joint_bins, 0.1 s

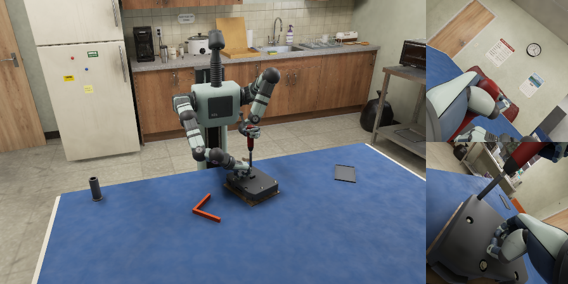R joints 99 4 10 38 -63 -43 -41, 594 -23 820, 0 24 -97, -1 97 24, 0, tips 15 30 90, 16 49 92, 5 37 62, -8 34 55. L joints 130 3 28 124 -20 97 47, 539 11 1023, 68 -70 22, -69 -71 -13, 0, tips 19 -22 102, 17 -28 99, 5 -40 71, -9 -36 67. Torso joints 605. Base. Camera 1744 -461 1615, -87 22 -44, 26 97 -3

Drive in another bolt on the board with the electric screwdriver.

128 128 128 128 128 128 128 6 128 128 128 128 128 128 128 128 128 128 128 128 128 128 128 128 128 128 128 2 128 128 128 128 128 128 128 128 128 128 128 128 128 128 128 128
